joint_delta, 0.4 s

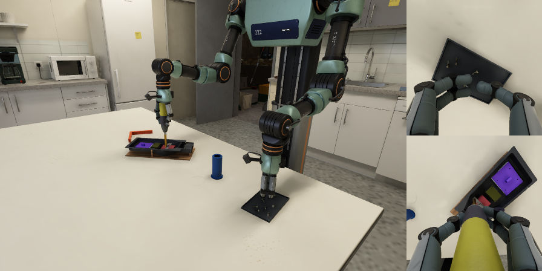R joints 20 0 83 -1 -102 90, 530 -238 932, 1 -1 -100, 0 -100 1, 28, tips 0 -23 146, 12 22 146, -12 22 146. L joints 8 4 74 4 -82 33, 457 271 797, 0 -1 -100, -82 -57 1, 7, tips 0 13 130, 12 -12 131, -12 -12 130. Torso joints 868. Base. Camera 996 618 1221, -59 -73 -35, -78 63 0

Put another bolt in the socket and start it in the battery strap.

R499501496500505500485t500524490i500480492m500482494 L500500500500500500499t500500500i500500500m500501500 B500500500
